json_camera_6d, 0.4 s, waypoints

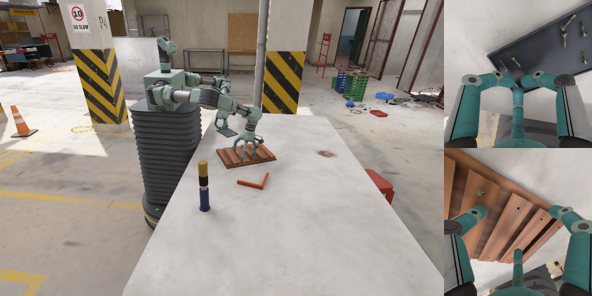R 123 32 1338, -20 90 39, -93 -5 -37, 109, tips 0 -62 146, 54 31 147, -54 32 147. L 2 -145 1743, 0 88 47, 62 37 -69, 12, tips 0 14 133, 12 -7 133, -12 -7 133. Base. Camera 702, 0 -88 -47
{"right": {"position": [0.123, 0.032, 1.338], "rotation": [0.310, 0.439, -0.844, -0.929, -0.049, -0.367], "gripper": 0.109, "thumb": [0.000, -0.062, 0.146], "index": [0.054, 0.031, 0.147], "middle": [-0.054, 0.032, 0.147]}, "left": {"position": [0.002, -0.145, 1.743], "rotation": [0.785, -0.290, 0.548, 0.619, 0.366, -0.695], "gripper": 0.012, "thumb": [0.000, 0.014, 0.133], "index": [0.012, -0.007, 0.133], "middle": [-0.012, -0.007, 0.133]}, "base": [0.000, 0.000, 0.000]}

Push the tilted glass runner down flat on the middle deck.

{"right": {"position": [0.124, 0.021, 1.334], "rotation": [0.310, 0.438, -0.844, -0.929, -0.051, -0.367], "gripper": 0.101, "thumb": [0.000, -0.057, 0.146], "index": [0.048, 0.027, 0.147], "middle": [-0.049, 0.027, 0.147]}, "left": {"position": [0.002, -0.145, 1.743], "rotation": [0.785, -0.289, 0.548, 0.619, 0.365, -0.695], "gripper": 0.012, "thumb": [0.000, 0.014, 0.133], "index": [0.012, -0.008, 0.132], "middle": [-0.012, -0.007, 0.133]}, "base": [0.000, 0.000, 0.000]}
